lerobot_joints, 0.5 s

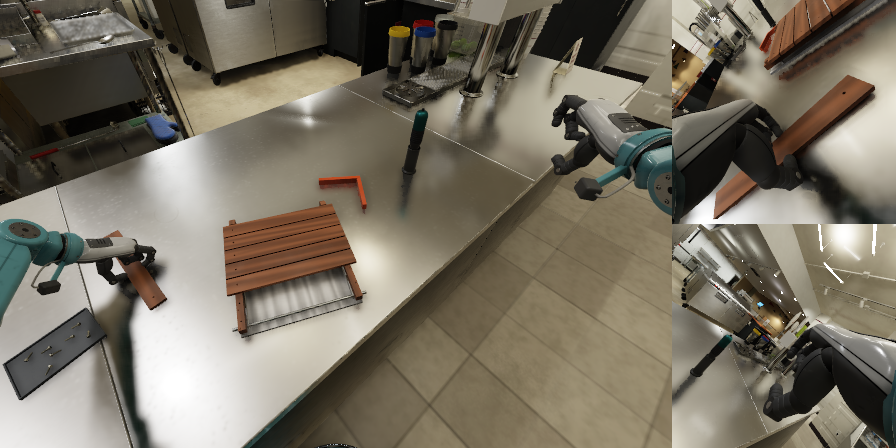R joints 26 43 4 117 30 -55 19, 589 -380 315, 64 0 -77, 77 -1 64, 30, tips 16 16 107, 16 78 108, 6 43 74. L joints 43 41 -9 40 75 -70 -79, 527 483 -1, 0 0 -100, -72 69 -1, 20, tips 17 -22 107, 18 -70 107, 6 -45 63. Torso joints 297. Base. Head 0 48. Camera 151 0 590, 67 0 -74, 0 -100 0
{"right_j1.pos": 25.6, "right_j2.pos": 43.0, "right_j3.pos": 4.3, "right_j4.pos": 117.0, "right_j5.pos": 29.9, "right_j6.pos": -55.5, "right_j7.pos": 18.9, "right_grip.pos": 31, "right_thumb_x.pos": 16.1, "right_thumb_y.pos": 15.8, "right_thumb_z.pos": 107.3, "right_index_x.pos": 16.2, "right_index_y.pos": 78.2, "right_index_z.pos": 107.9, "right_middle_x.pos": 6.0, "right_middle_y.pos": 43.3, "right_middle_z.pos": 74.0, "left_j1.pos": 42.6, "left_j2.pos": 40.5, "left_j3.pos": -8.7, "left_j4.pos": 40.0, "left_j5.pos": 75.4, "left_j6.pos": -69.7, "left_j7.pos": -79.1, "left_grip.pos": 21, "left_thumb_x.pos": 16.8, "left_thumb_y.pos": -22.3, "left_thumb_z.pos": 106.6, "left_index_x.pos": 17.6, "left_index_y.pos": -70.1, "left_index_z.pos": 107.4, "left_middle_x.pos": 6.1, "left_middle_y.pos": -44.8, "left_middle_z.pos": 63.0, "t1.pos": 297.0, "forward.pos": 0.0, "left.pos": 0.0, "turn_left.pos": 0.0, "pan.pos": -0.1, "tilt.pos": 48.1}

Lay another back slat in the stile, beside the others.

{"right_j1.pos": 25.5, "right_j2.pos": 43.0, "right_j3.pos": 4.3, "right_j4.pos": 116.9, "right_j5.pos": 29.9, "right_j6.pos": -55.4, "right_j7.pos": 18.9, "right_grip.pos": 31, "right_thumb_x.pos": 16.0, "right_thumb_y.pos": 15.8, "right_thumb_z.pos": 107.4, "right_index_x.pos": 16.1, "right_index_y.pos": 78.4, "right_index_z.pos": 107.9, "right_middle_x.pos": 6.0, "right_middle_y.pos": 43.3, "right_middle_z.pos": 74.1, "left_j1.pos": 38.8, "left_j2.pos": 44.2, "left_j3.pos": -8.3, "left_j4.pos": 55.4, "left_j5.pos": 76.0, "left_j6.pos": -75.7, "left_j7.pos": -71.0, "left_grip.pos": 5, "left_thumb_x.pos": 17.3, "left_thumb_y.pos": -31.9, "left_thumb_z.pos": 104.0, "left_index_x.pos": 19.0, "left_index_y.pos": -60.2, "left_index_z.pos": 103.8, "left_middle_x.pos": 6.1, "left_middle_y.pos": -44.9, "left_middle_z.pos": 63.1, "t1.pos": 297.1, "forward.pos": 0.1, "left.pos": 0.0, "turn_left.pos": 0.0, "pan.pos": -0.1, "tilt.pos": 48.0}
